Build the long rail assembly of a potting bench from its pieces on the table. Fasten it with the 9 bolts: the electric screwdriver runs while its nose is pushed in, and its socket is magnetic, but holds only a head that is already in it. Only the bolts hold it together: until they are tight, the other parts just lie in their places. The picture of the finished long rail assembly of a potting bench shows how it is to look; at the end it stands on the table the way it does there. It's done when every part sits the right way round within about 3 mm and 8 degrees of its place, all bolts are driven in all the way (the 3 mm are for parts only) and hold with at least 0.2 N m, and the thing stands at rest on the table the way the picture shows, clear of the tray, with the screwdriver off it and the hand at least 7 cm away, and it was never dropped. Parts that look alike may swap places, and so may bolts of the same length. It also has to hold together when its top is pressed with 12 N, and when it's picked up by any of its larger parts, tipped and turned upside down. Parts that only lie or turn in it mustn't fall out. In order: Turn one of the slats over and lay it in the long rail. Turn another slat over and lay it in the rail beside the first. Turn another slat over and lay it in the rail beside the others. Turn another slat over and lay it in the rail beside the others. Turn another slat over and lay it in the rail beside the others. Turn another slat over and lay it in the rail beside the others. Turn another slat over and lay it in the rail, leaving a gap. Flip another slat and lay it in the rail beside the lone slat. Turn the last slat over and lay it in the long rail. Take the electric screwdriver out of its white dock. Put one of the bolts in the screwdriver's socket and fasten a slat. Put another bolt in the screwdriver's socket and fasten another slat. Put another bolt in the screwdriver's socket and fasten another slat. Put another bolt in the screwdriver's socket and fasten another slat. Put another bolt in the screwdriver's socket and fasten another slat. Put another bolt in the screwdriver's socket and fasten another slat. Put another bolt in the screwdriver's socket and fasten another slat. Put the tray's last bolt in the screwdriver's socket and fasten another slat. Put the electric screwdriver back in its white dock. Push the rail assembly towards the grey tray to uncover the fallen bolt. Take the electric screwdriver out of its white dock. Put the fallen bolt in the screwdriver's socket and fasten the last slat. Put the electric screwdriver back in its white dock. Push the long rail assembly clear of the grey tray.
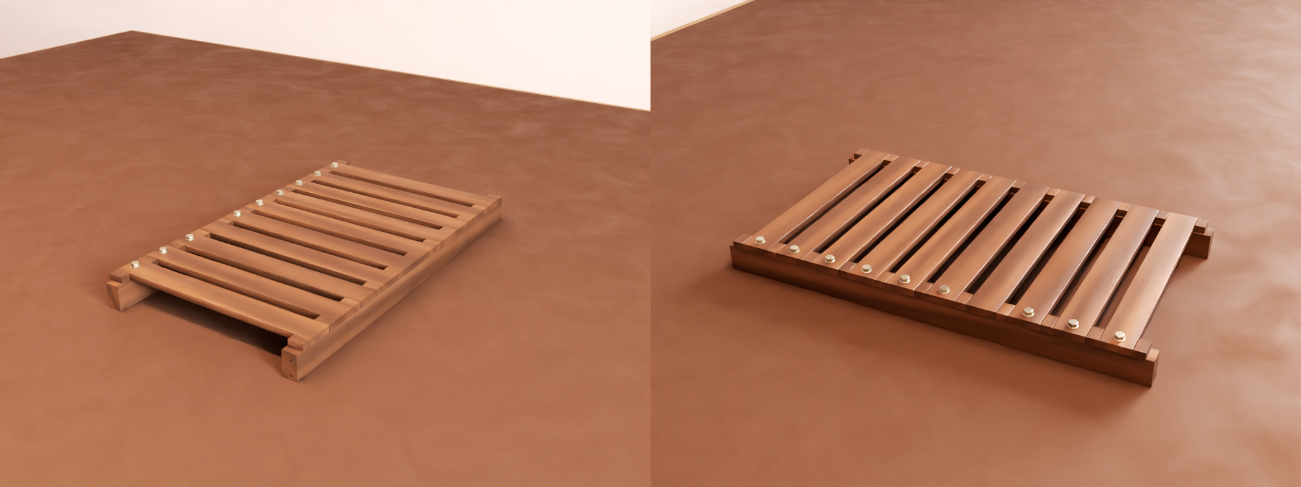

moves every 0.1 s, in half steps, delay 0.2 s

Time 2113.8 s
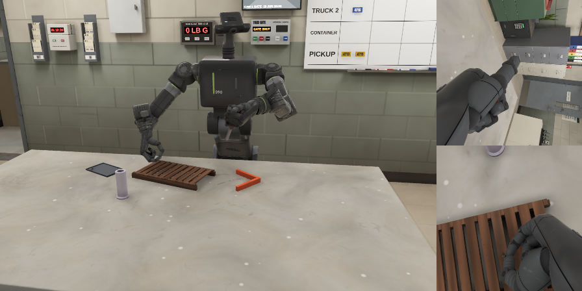C518 R445634629576564486439561450000t517539606i519552608m507545563r490543556l478541551e410622717 L496568559406467495514446583000t568406580i521461570m505468561r489469560l472459571e570590653

R598482473488492464500
R598484473488492464500
R600482471488490462500
R598482471488490464500
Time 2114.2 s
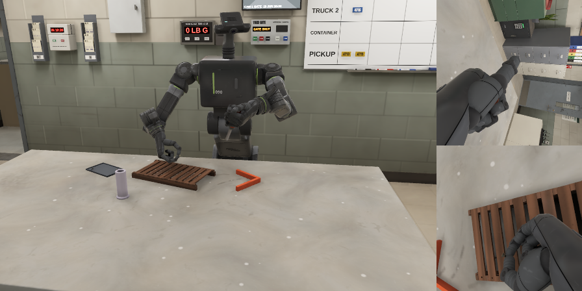C518 R462630624589545487457569442000t517539606i519552608m507545563r490543556l478541551e418626713 L496568559406467495514446583000t568406580i521461570m505468561r489469560l472459571e570590653

R598484471488490464500e559510477
R600484471488490464500e543502475
R602484470486490464500e530492471
R596484471488492466500e522486468
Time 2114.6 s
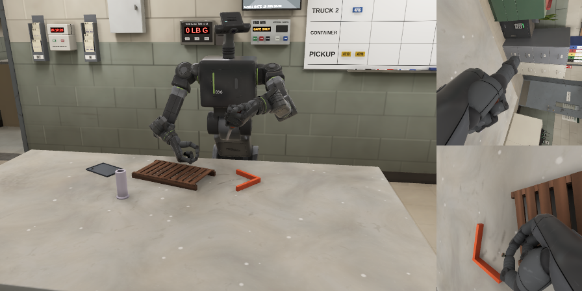C518 R482626619598519492480572434000t517539606i519552608m507545563r490543556l478541551e431630709 L496568559406467495514446583000t568406580i521461570m505468561r489469560l472459571e570590653

R579486477491494471500e520486470
R558488485492496479500e517488476
R533494494495498489500
R510496499498500496500
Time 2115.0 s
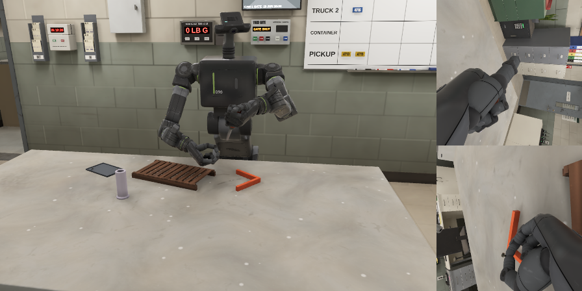C518 R501623613600494498502569428000t517539606i519552608m507545563r490543556l478541551e437628702 L496568559406467495514446583000t568406580i521461570m505468561r489469560l472459571e570590653

hold
hold
R500498502
hold
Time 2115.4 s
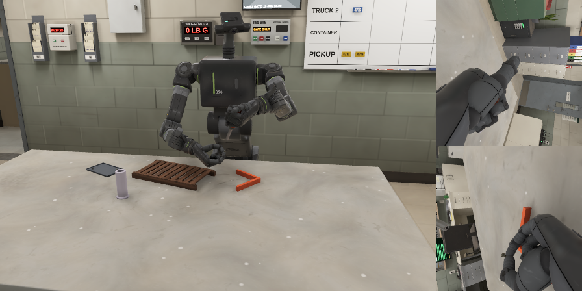C518 R505622612599488499507567427000t517539606i519552608m507545563r490543556l478541551e438627701 L496568559406467495514446583000t568406580i521461570m505468561r489469560l472459571e570590653

Rt501503499
hold
hold
hold
hold
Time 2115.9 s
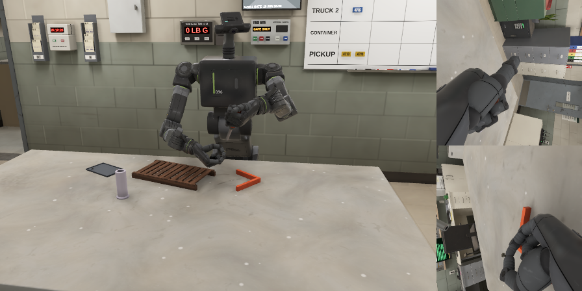C518 R505622612599489498507568427000t517539606i519551608m507545563r490543556l478541551e438627701 L496568559406467495514446583000t568406580i521461570m505468561r489469560l472459571e570590653

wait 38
L498498504500500498500
R500496504498502504500e488496499 L495508511499498494500
R500496504499506508500 L489518521499494488500
R498496504499512512500 L484532530500492482500
R499496506498516514500 L480536536499492478500
R501496508498518516500e479500512 L477542540499490476500e529520511
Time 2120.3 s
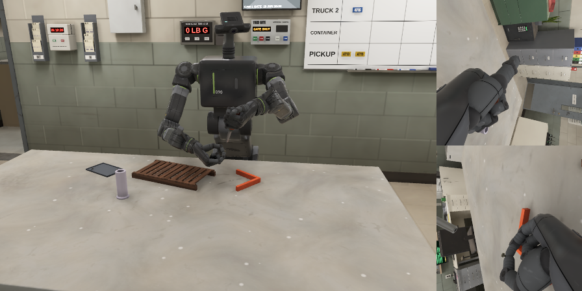C518 R505622612600492496502567426000t517539606i519551608m507545563r490543556l478541551e436627701 L494571561404472492509446584000t568406580i521461570m505468561r489469560l472459571e572592654

R499494506498518516500 L477538538499490478500
R500494504499514512500 L482532532500492482500
R500496504499510508500 L487524525500496486500
L494510513501498492500
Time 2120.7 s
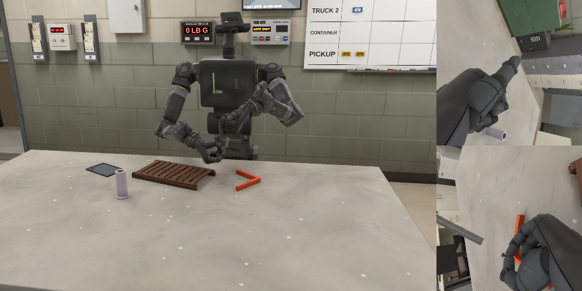C518 R506622612599503483485566426000t518539606i519551608m507545563r490543556l478541551e432627704 L490581568402487486494447585000t568406580i521461570m505468560r489469560l472459571e578597656

L497500506500500496500
hold
L500496502
hold
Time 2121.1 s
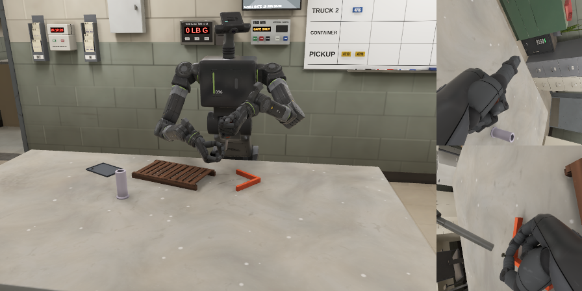C518 R506623612598506480481565426000t518539606i519551608m507545563r490543556l478541551e432627705 L489584570402492484491447584000t568406580i521461570m505468560r489469560l472459571e579598657

Rt500503499
hold
Ri501495496
hold
hold
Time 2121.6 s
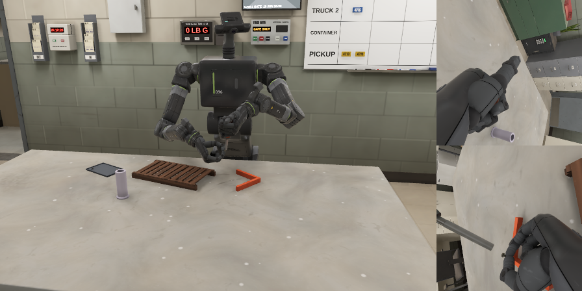C518 R507623612598506480482565426000t517539606i519551608m507545563r490543556l478541551e432627705 L489584570402492484491447584000t568406580i521461570m505468560r489469560l472459571e579598657

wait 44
R503494494502500500500
R504490486506500501500
R504488486
R501490492
R500490496
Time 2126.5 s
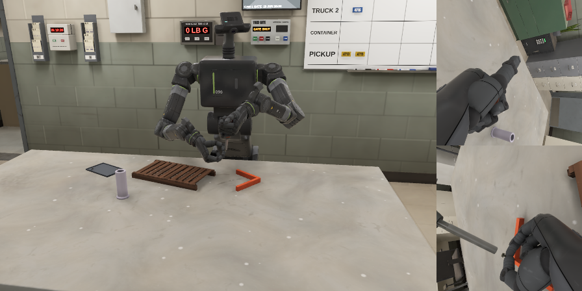C518 R507621610598506481482567428000t517539606i519551608m507545563r490543556l478541551e433626703 L489584570402492484491447584000t568406580i521461570m505468560r489469560l472459571e579598657

R500490498
R500492498
hold
R500494500500500498500
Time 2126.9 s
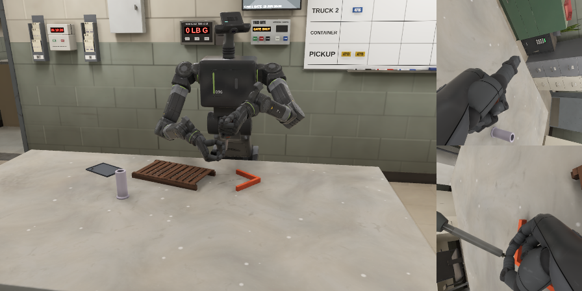C518 R507620609598506481481567428000t517539606i519551608m507545563r490543556l478541551e433625701 L489584570402492484491447585000t568406580i521461570m505468560r489469560l472459571e579598657

Rt500502500i501496497m500500501
Rm500500502r500499501l501500501
hold
Rt500502499
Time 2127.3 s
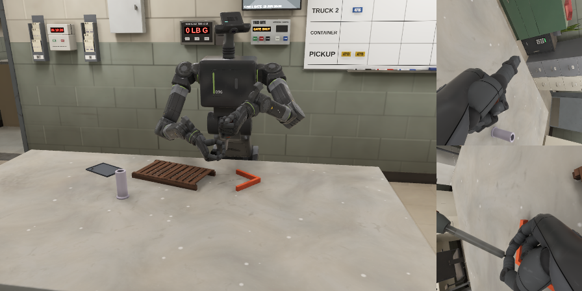C518 R507619608598506481482567428000t517539606i519551608m507545563r490543556l478541551e433625700 L489584570402492484491447584000t568406580i521461570m505468560r489469560l472459571e579598657

R499500506m500499501r500500501l500500501
R499504508
R499506508
R499506510
